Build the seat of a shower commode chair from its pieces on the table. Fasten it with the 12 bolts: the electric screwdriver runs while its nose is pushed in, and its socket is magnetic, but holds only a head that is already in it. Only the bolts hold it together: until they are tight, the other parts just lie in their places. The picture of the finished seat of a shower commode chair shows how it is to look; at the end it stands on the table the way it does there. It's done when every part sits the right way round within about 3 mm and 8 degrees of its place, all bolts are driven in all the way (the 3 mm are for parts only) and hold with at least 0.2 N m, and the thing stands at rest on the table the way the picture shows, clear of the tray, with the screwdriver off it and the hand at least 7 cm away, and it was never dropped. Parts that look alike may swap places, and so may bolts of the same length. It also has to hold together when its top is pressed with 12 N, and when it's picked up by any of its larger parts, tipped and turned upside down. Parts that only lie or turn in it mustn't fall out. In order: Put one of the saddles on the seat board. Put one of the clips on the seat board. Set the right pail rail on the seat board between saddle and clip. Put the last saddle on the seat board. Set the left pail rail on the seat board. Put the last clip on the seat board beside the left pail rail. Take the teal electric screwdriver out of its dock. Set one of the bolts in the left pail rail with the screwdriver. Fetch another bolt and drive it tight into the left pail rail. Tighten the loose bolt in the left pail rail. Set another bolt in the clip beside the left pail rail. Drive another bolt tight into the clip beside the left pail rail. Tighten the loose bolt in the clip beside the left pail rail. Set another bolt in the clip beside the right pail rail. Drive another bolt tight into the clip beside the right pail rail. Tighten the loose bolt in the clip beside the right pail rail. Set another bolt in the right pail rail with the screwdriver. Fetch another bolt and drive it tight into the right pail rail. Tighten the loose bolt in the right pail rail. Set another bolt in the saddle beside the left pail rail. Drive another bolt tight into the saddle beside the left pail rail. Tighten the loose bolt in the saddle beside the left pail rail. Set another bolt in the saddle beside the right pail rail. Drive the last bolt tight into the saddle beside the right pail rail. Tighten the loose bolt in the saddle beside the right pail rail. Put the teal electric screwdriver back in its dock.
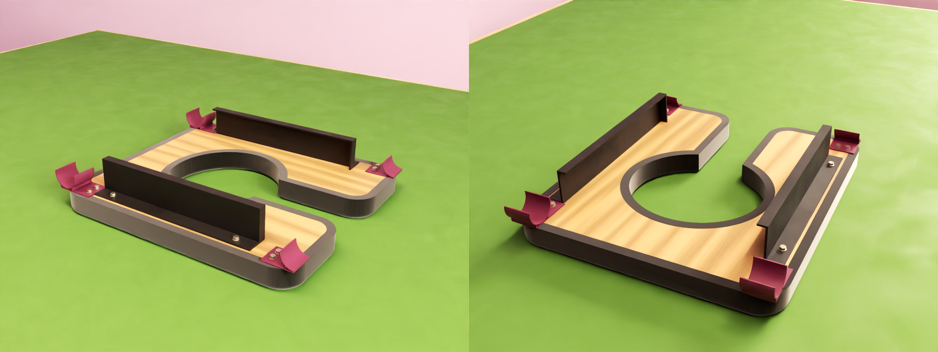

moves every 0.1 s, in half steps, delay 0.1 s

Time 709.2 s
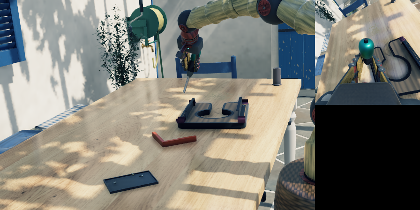C515 R525590725505574567585532459030e584524594

R456492404494496495500
R454494403494498495500
R454494403496496493500
R456496401496496493500
R457498400497496494500
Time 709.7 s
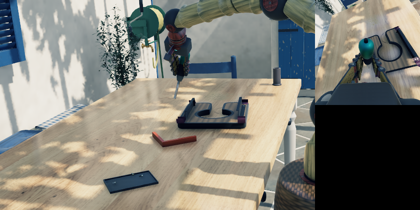C515 R512588698506576564589526461030e584520581

R457496400497496494500
R458496401497496494500e489504473
R458498404496498493500
R459500407497498494500
R456498407498496493500
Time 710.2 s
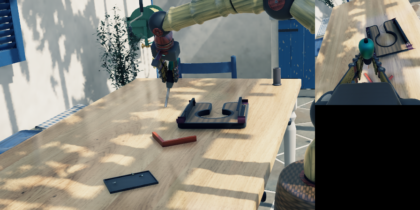C515 R502588675508577563591520463030e583520575

R458504404498496493500
R457506402500496494500
R456506404500496494500
R456504404500496494500
R457506405500498494500
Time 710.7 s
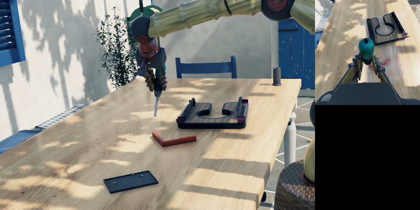C515 R490589650510577563593515467030e579519569

R459506407500498494500
R459506409500496494500e460518482
R460504411500496494500
R463504411503496494500
R464506409503496494500
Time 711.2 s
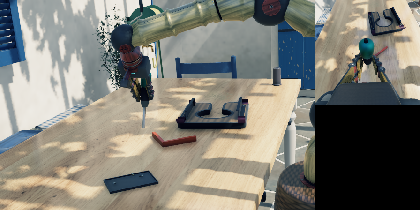C515 R478591625512576564595510470030e571522563

R463510408503496494500
R460512405503498494500
R458516401503498494500
R458518401504496496500
R460520402504494496500
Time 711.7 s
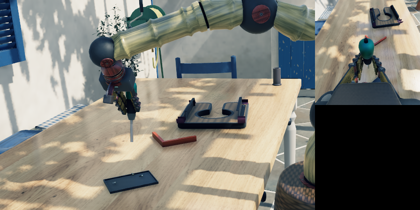C515 R467595600515573567596506472030e560525555

R463522405505494494500
R463524408505496494500
R467530418505496494500
R475534433506496497500
R484536455506496497500
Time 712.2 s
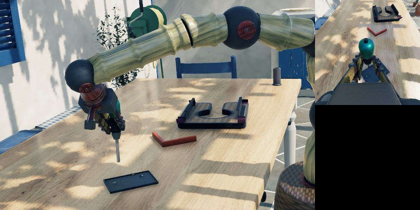C515 R456602575516569571597502477030e547533544

R491530475e475538482
R497524489501498499500
R501514499
R501502501
hold
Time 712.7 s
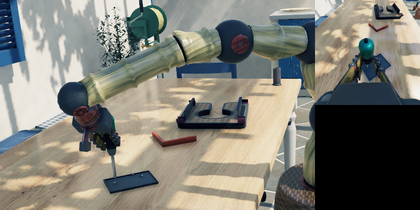C515 R453610568516566573598500479030e543540540

hold
hold
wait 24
R503496500
R503502500
R504506501
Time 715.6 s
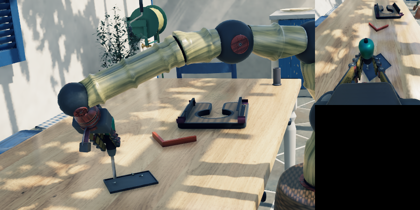C515 R453611568516566573598500479030e542540540

R504508501500500503500
R503506503
R503504500
R503502500500496500500
R506500500500486500500
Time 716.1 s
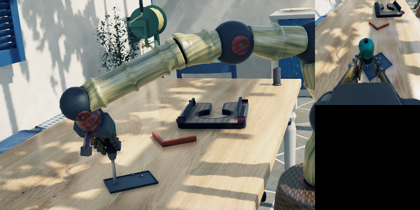C515 R453614568515567573598501479030e543541540

R510496498500474500500
R515496495500464500500
R517498494500460500500
R517498494499458499500
R517498494499458499500
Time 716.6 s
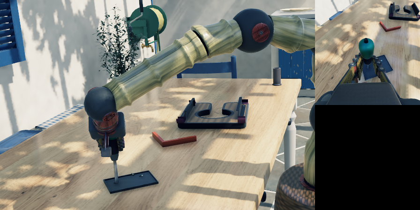C515 R456614567493566575600502508030e555534540

R515498495499458499500
R517498497499458499500
R513496498499468499500
R510494501499480499500
R504488504
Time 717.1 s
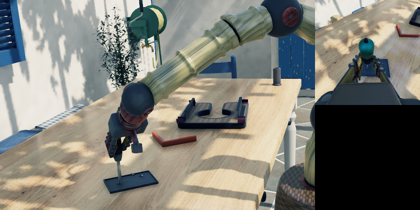C515 R459614566468567568591501541030e573527544

R504480507496504502500
R509478517482522508500
R515486531469538512500
R523494537462550514500
R527498536461554513500
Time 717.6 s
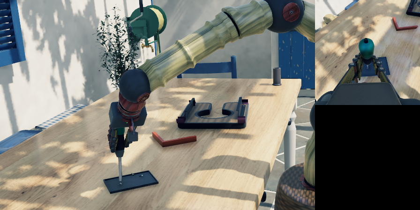C515 R461612571475575561596512524030e575524547

R532502530462554514500
R533504526461554516500
R535508521462556514500
R536510517462558514500e506504522
R536514511465558514500
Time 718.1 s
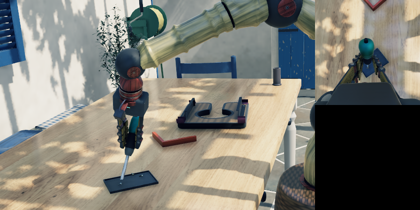C515 R469614578491592539592523468030e576522554

R536514509466556512500
R534510504466556512500
R537516499466556512500
R535516492466554512500
R532514489468552511500
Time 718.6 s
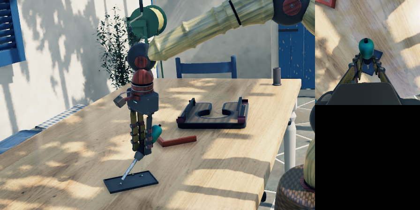C515 R478620578492599512559514421030e583522559

R527510489473546508500
R520508494479538505500
R511502497487520505500
R506498500496506502500
hold
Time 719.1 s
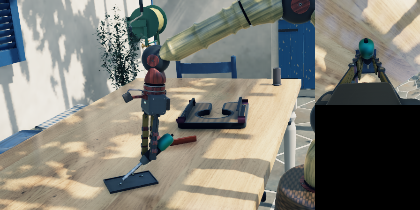C515 R483623576487599496530500405030e590521560

hold
hold
hold
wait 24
R500496500506494503500
R497498500514488505500
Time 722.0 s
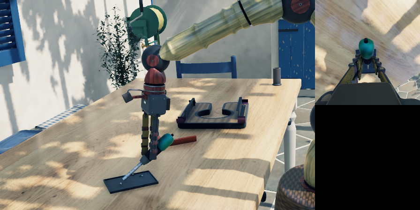C515 R483623576487599497531501405030e590521560

R499502499519486506500
R501504499519486506500
R499502499514490505500
R499502499509494503500
R497498500504496501500
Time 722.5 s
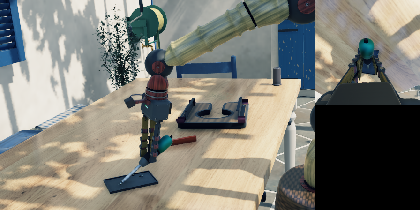C515 R482625575482598510540516410030e592522558

R497496500
R497494500
R499496499
R499498499
R499498499
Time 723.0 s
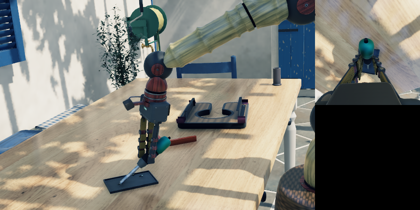C515 R481625575482598511542517411030e591522558

R499498501496504499500
R499498501489506498500
R496498502479512494500
R494496503470518488500
R493498504466522487500
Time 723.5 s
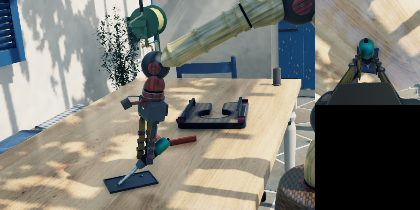C515 R479626575485599501536506407030e586522560

R493498504464524486500
R497498503467526486500
R496496502468524487500
R497496500484512493500
R497496497507496501500
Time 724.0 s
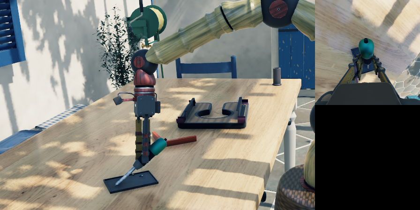C515 R477626575493596474516476404030e577524566

R498496493524484506500
R498496493531478510500
R496496496533476512500
R497496497533476512500
R496496496526482508500
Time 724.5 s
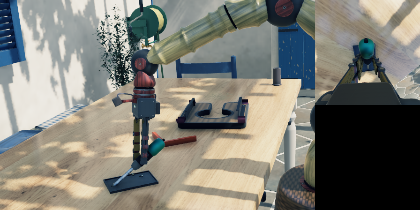C515 R476626574488599494531498405030e582522561

R496496496514490505500
R493496499507494501500
R496496502
R497494500
Re493510502
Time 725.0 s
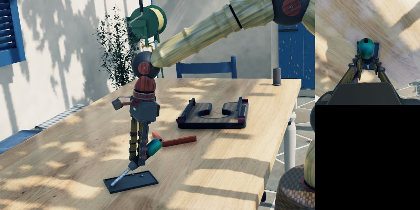C515 R474626574485599503539509408030e583522559

R499492499
R500490500
R499490499
R497492500
R501492501
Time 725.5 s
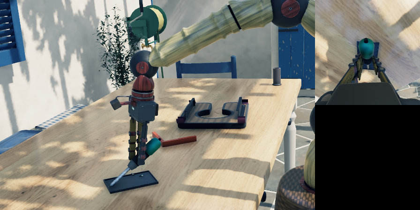C515 R473625573486599503538509408030e582523559

R506490503499500501500
R511484500
R517480499
R517478491
R515480484
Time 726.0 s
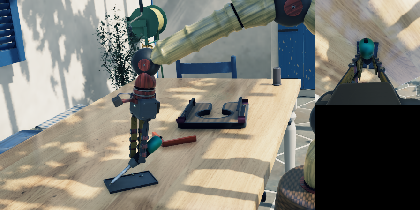C515 R475623573485599503538509408030e585522559

R511488485
hold
R503496500
hold
hold
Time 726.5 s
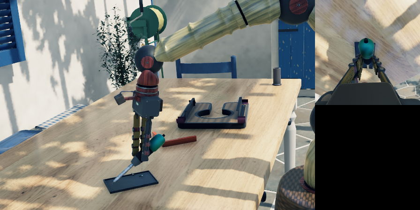C515 R477621570485599503538508408030e587521558

hold
hold
hold
hold
hold
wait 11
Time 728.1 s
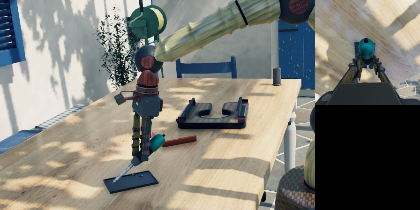C515 R477621570485599503538508408030e587521558

hold
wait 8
R503490503
R503484508503498500500
R506474520506496500500
R513464536510492501500
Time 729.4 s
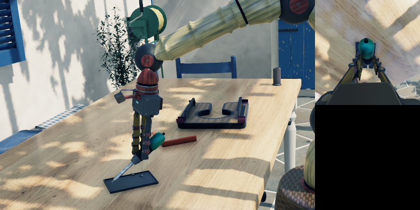C515 R477620571485599504539510409030e587521558

R520454554514490500500
R527452571515490498500
R528456581514490497500
R531462589514488497500
R532466595515490495500
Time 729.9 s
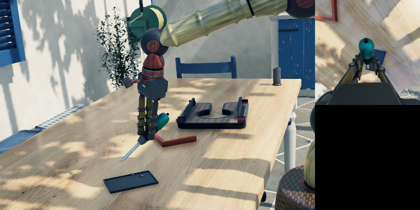C515 R482610588485598514548519414030e592518559

R533468596515490495500
R533470599515490495500e506502508
R535472601515492495500
R535472601515492495500
R533474599515492492500
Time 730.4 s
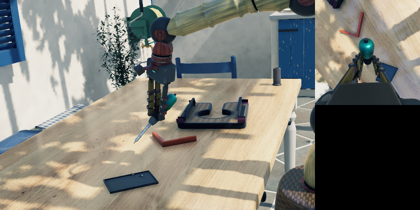C515 R491603614487596525556528422030e596517561

R533474599514492491500
R532474601514492491500
R532474601515492492500
R532474601515492492500
R530474602514494491500
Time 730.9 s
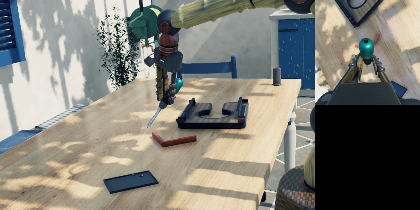C515 R499597641492593535564532430030e595515565

R531476605512494490500e477510531
R529480607512494490500
R529478607515492490500
R529478604514494488500
R528480602514494488500
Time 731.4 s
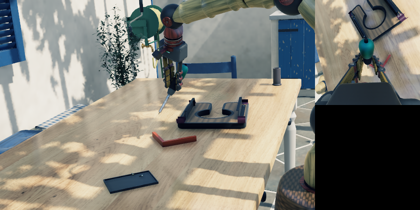C515 R506592668498590544571532438030e590517573

R525484602514494488500
R525486602512494487500
R528484602512494487500
R529486601512496487500
R528486600511496485500
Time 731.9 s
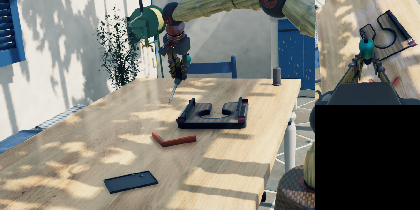C515 R513589696505585552578529444030e584519584

R526488601512496484500
R523490601511496483500
R522490600511496483500
R519492600511496483500
R518496601512496481500
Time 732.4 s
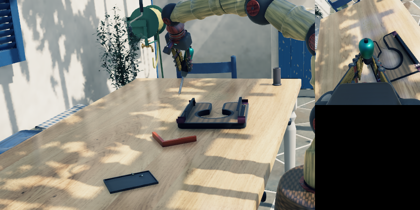C515 R520587726517579559584520449030e574526603

R516504603511496480500
R513512600511496477500
R512522590509498476500
R507534572508498477500
R502542551506498481500e462574549
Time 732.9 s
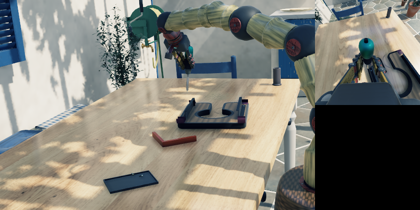C515 R524591749530571564587507451030e566538618

R498546528507498487500
R498542511504500493500
R497534500
R500524497
R501512496
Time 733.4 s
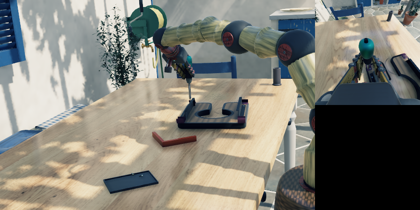C515 R523603756536567566588501452030e561549625

R501504496
hold
R500496497
hold
hold
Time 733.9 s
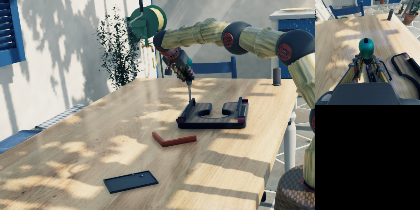C515 R523605756535567566588501452030e561550625

hold
hold
hold
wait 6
R501496496503500500500
hold
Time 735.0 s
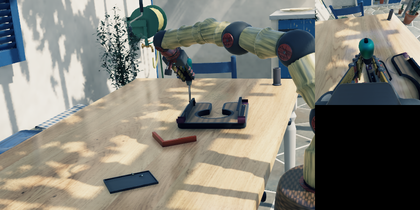C515 R523605756535567566588501452030e561550625

R501498496501500499500
R503498497
R503500497
R503498497
R500498497
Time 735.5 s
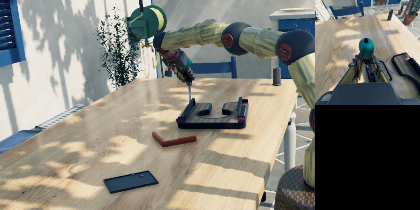C515 R523606755536566566588501452030e561550625

hold
R500498497
R501496496
R503496494
R504496496
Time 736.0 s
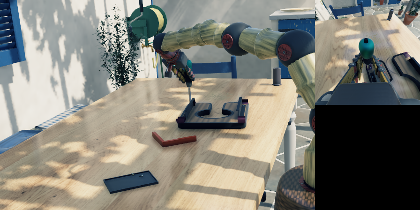C515 R523607756536566566588501452030e561551625

hold
R503496500
hold
hold
R498494496
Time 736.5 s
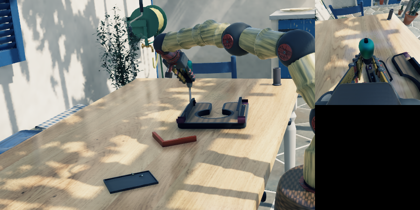C515 R523608756536566566588501452030e561551625

R498496496
hold
R503498497
hold
R503498497
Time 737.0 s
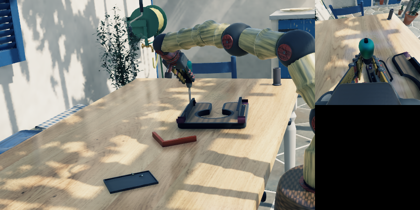C515 R523608756536566566588501452030e561551625

hold
R500500497
hold
R501494496
R503496497
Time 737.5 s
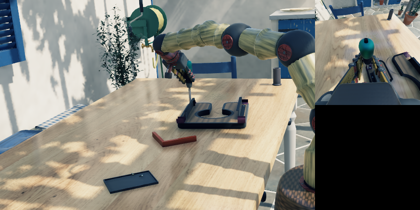C515 R523608756536566566588501452030e561551626

hold
hold
hold
hold
hold
hold
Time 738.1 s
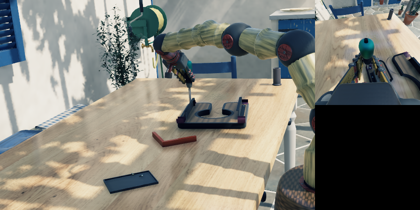C515 R523608756536566566588501452030e561551625

hold
hold
hold
hold
R501498499
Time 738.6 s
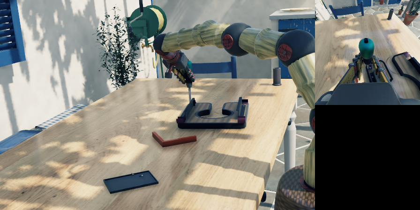C515 R523608756536566566588501452030e561551625

hold
R501500496
hold
R503502494
hold
R500500497
